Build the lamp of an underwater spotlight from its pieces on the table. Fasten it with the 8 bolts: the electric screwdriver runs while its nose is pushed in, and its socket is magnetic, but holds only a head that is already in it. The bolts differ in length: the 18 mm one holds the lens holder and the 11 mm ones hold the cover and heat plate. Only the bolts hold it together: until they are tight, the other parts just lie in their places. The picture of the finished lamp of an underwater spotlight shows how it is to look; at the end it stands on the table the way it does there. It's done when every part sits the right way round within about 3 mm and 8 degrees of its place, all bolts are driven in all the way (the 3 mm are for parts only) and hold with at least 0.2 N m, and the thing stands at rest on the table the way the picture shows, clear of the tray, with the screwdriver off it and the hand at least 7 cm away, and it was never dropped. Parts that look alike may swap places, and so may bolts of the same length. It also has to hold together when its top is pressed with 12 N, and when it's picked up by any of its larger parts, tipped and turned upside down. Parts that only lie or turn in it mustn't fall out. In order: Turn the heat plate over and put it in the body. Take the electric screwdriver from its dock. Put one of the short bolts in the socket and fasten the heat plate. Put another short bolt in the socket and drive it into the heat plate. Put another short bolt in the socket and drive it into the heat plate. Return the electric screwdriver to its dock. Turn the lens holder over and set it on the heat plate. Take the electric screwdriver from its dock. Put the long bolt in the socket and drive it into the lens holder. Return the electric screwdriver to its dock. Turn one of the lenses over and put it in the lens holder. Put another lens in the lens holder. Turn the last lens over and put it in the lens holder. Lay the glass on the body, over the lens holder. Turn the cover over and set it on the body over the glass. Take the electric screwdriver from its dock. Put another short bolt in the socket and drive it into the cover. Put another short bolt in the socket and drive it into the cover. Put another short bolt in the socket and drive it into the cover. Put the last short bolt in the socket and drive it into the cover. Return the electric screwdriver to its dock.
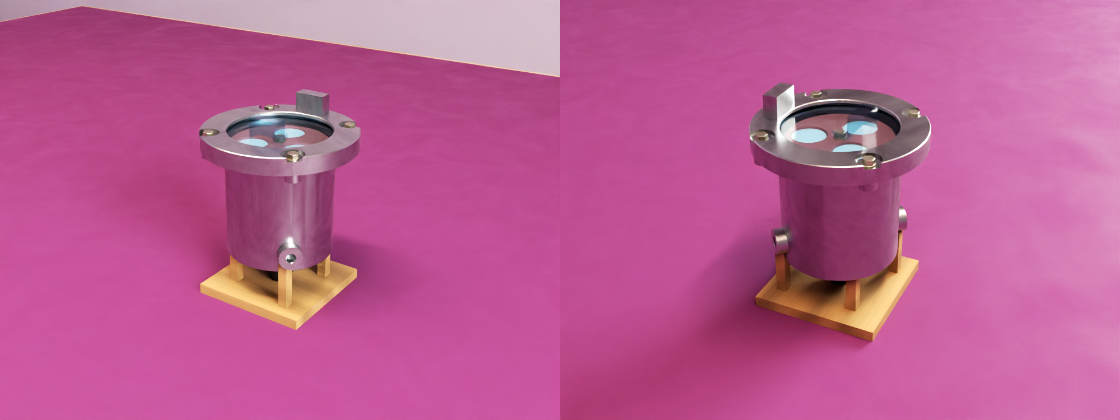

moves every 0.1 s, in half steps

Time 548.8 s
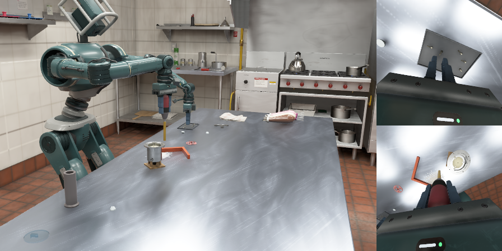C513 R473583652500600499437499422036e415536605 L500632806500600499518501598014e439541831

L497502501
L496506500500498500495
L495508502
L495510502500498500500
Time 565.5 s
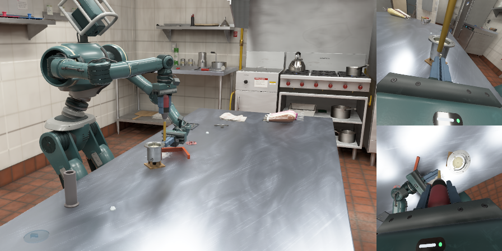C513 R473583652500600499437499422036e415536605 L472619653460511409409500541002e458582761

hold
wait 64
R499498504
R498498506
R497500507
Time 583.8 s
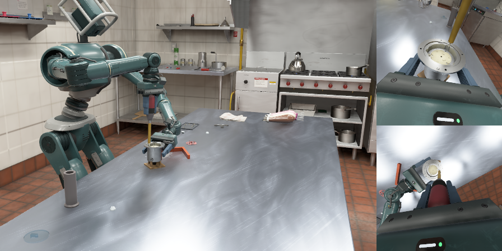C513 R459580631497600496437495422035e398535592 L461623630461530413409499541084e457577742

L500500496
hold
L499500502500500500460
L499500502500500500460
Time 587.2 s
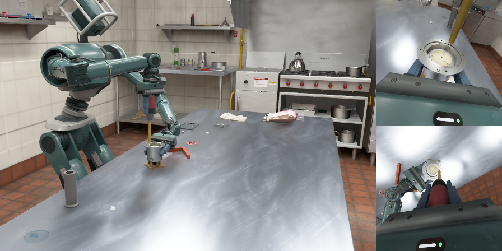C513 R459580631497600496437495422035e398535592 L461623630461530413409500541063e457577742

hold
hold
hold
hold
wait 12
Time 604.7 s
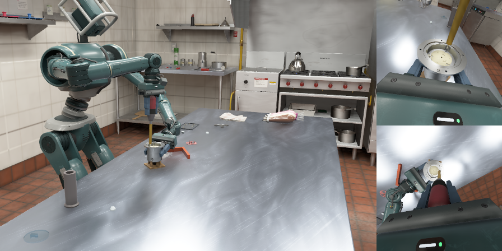C513 R460581631497600496437495422035e399536592 L461623630461530413409500541063e457577742

hold
hold
hold
hold
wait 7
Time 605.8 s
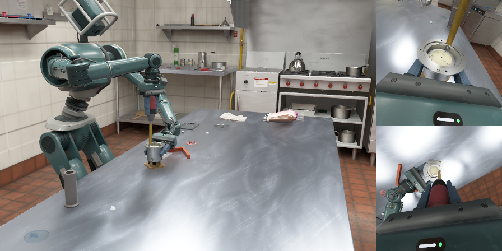C513 R460581631497600496437495422035e399536592 L461623630461530413409500541063e457577742

hold
hold
hold
hold
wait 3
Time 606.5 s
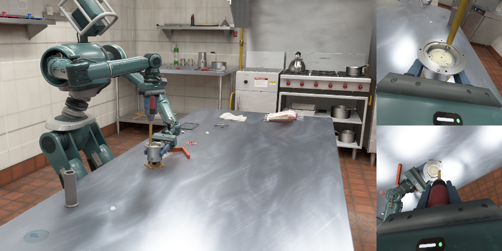C513 R460581631497600496437495422035e399536592 L461623630461530413409500541063e457577742

hold
hold
hold
hold
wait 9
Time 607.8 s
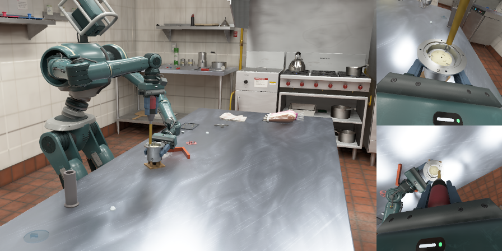C513 R460581631497600496437495422035e399536592 L461623630461530413409500541063e457577742

hold
hold
hold
hold
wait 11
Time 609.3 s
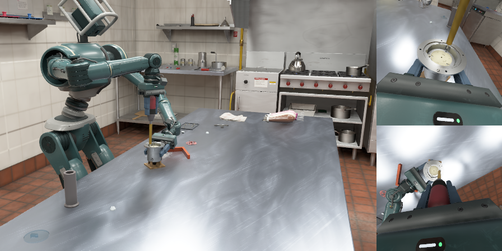C513 R460581631497600496437495422035e399536592 L461623630461530413409500541063e457577742

hold
hold
hold
hold
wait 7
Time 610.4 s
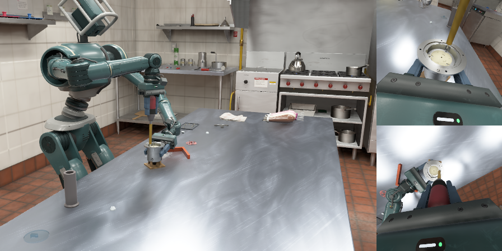C513 R460581631497600496437495422035e399536592 L461623630461530413409500541063e457577742

hold
hold
hold
hold
hold
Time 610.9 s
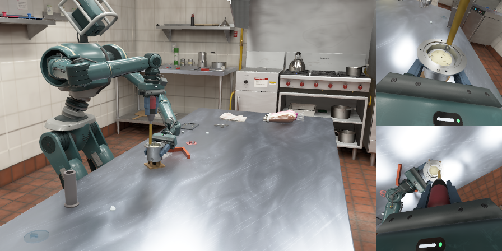C513 R460581631497600496437495422035e399536592 L461623630461530413409500541063e457577742

hold
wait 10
R500502500
R498506499
R497510501
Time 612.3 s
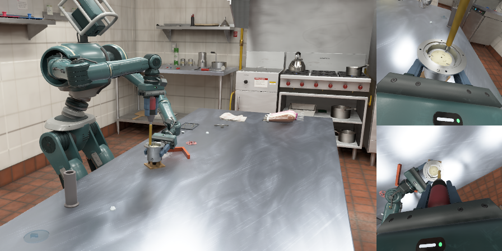C513 R460582631497600496437495422035e399536592 L461623630461530413409500541063e457577742

R497508501
R500504500
R501502498
hold
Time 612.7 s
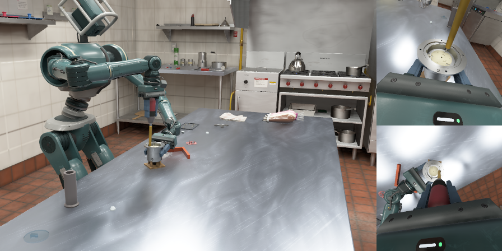C513 R460583631497600496437495422035e398537592 L461623630461530413409500541063e457577742

R500502500
hold
R500500500
R499500502
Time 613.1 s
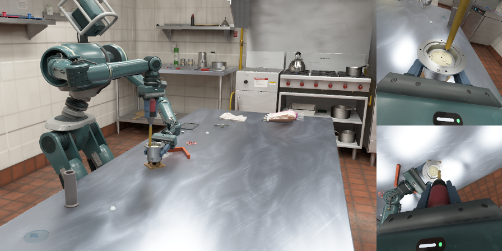C513 R460584631497600496437495422035e398537592 L461623630461530413409500541063e457577742

R499502502
R500504500
R500504500
R500504500
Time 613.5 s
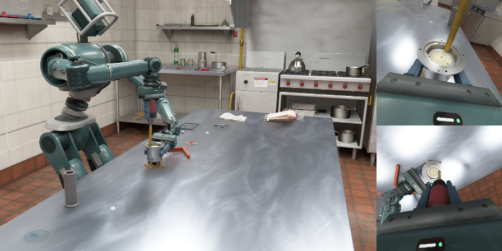C513 R460585631497600496437495422035e398537592 L461623630461530413409500541063e457577742

R500504500
hold
R500498500
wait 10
R500500500
R500504500
R500510500
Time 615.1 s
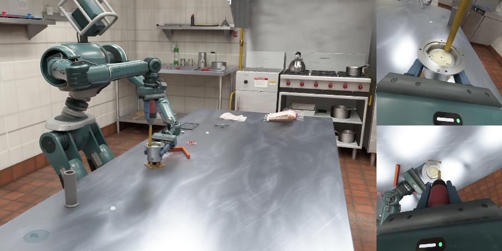C513 R460585631497600496437495422035e398537592 L461623630461530413409500541063e457577742

R500514500
hold
hold
R500510500
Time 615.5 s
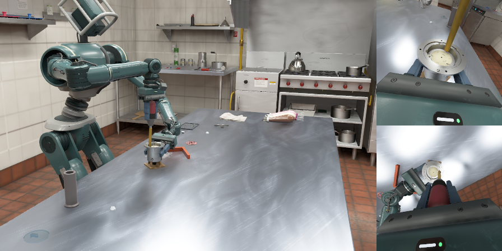C513 R460586631497600496437495422035e398538592 L461623630461530413409500541063e457577742

R499512502
hold
R500512500
R500512500
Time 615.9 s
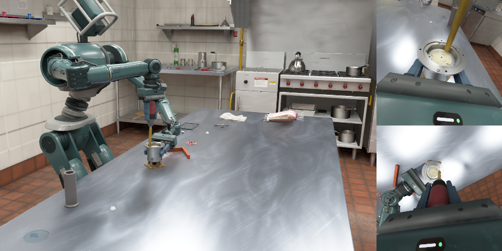C513 R460586631497600496437495422035e398538592 L461623630461530413409500541063e457577742

hold
hold
R500512500
hold
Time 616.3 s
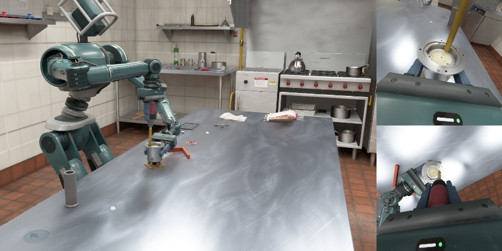C513 R460586631497600496437495422035e398538592 L461623630461530413409500541063e457577742

R500514500
hold
hold
hold
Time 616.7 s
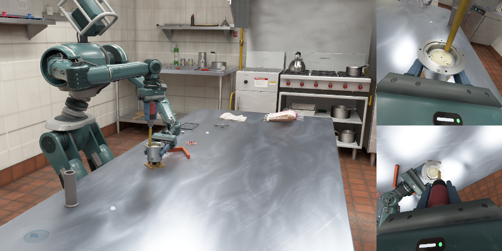C513 R460586631497600496437495422035e398538592 L461623630461530413409500541063e457577742

hold
hold
hold
hold
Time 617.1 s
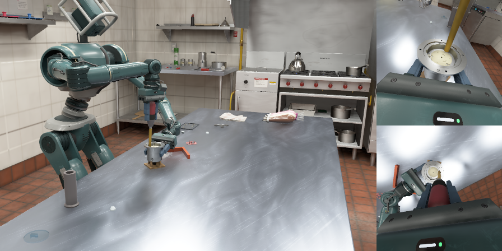C513 R460587631497600496437495422035e398538592 L461623630461530413409500541063e457577742

R500514500
hold
hold
hold
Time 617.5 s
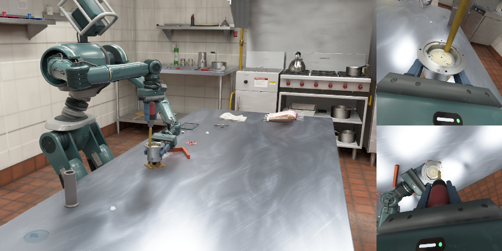C513 R460587631497600496437495422035e398538592 L461623630461530413409500541063e457577742

hold
hold
hold
hold
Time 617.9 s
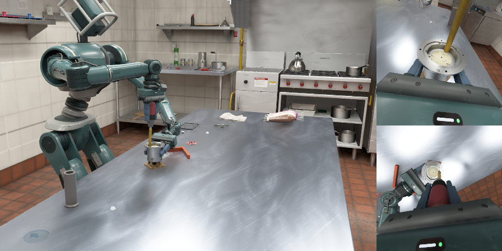C513 R460587631497600496437495422035e398538592 L461623630461530413409500541063e457577742

R499514502
hold
hold
hold
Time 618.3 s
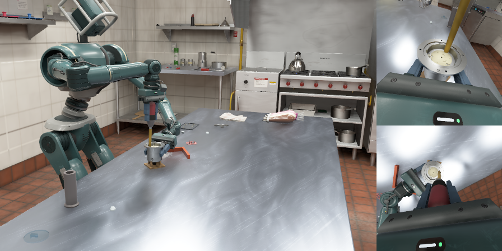C513 R460587631497600495437495422035e398538592 L461623630461530413409500541063e457577742

hold
hold
hold
hold
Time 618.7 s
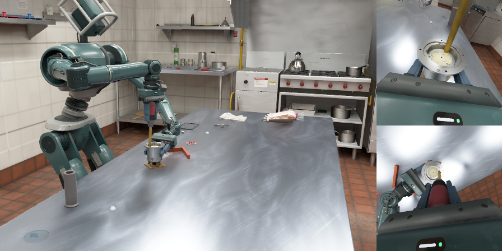C513 R460587631497600495437495422035e398538592 L461623630461530413409500541063e457577742

hold
hold
Re500554504
hold
hold
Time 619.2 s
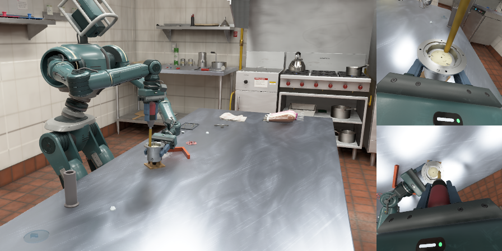C513 R460587631497600495437494422035e399544593 L461623630461530413409500541063e457578742

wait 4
R500510500
R499504502 L500502500
R499498502503498499500
R499496502 L500504500
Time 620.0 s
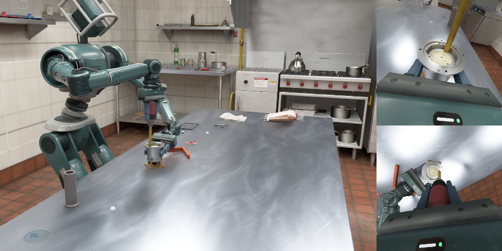C513 R460586631497600495437495422035e399544592 L461623630461530413409500541063e457578742

R499496502
R499492502
R502488501
R502486501
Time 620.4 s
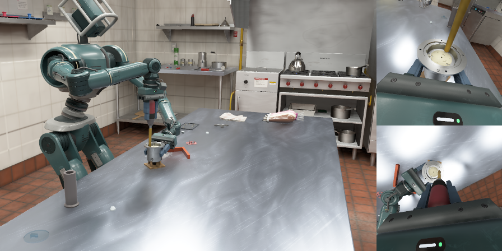C513 R460585631498600496438495422035e399544592 L461623630461530413409500541063e457578742

R502490501
hold
hold
hold
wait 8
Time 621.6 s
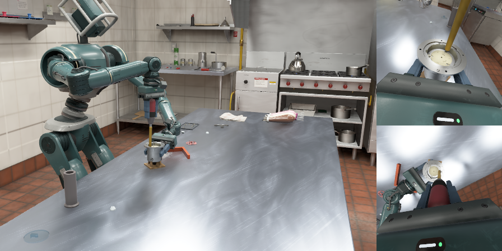C513 R460584631498600496438496422035e399543592 L461623630461530413409500541063e457578742

hold
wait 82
R500496500 L500506500500500500521
R501480498e500480500
R499462497e501462498 Le494498493
